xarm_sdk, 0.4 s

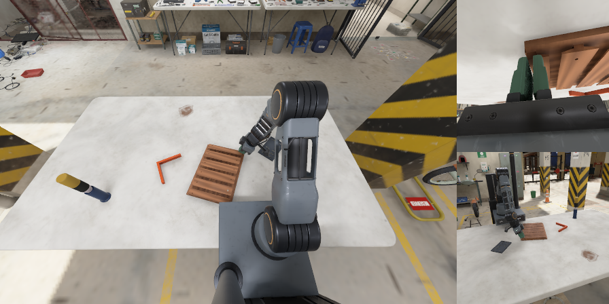R 477 72 41, 10 36 -93, -95 30 1, 6. Base. Camera 10 164 733, 55 -2 -83, -3 -100 0
arm.set_servo_cartesian([477.4, 72.3, 40.6, 179.6, 21.9, -107.4])
arm.set_gripper_position(55)
base.move(0.0, 0.0, 0.0)

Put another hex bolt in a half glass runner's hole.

arm.set_servo_cartesian([477.5, 72.3, 36.7, 179.6, 21.8, -107.4])
arm.set_gripper_position(1)
